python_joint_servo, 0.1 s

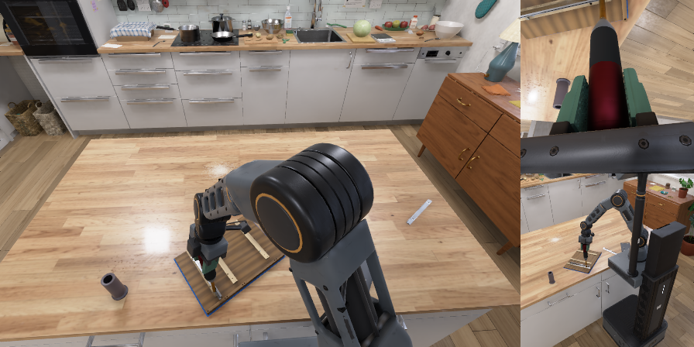R joints -36 25 115 23 41 75, 364 282 210, -14 21 -97, -83 -56 0, 35. Torso joints 555. Base. Camera 23 161 829, 73 -5 -68, -7 -100 0
arm.servo_j([-0.633, 0.438, 2.009, 0.395, 0.720, 1.300])
arm.gripper.move(0.035)
torso.move(0.555)
base.move(0.000, 0.000, 0.000)

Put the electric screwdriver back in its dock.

arm.servo_j([-0.632, 0.428, 2.006, 0.394, 0.731, 1.303])
arm.gripper.move(0.000)
base.move(0.000, 0.000, 0.001)
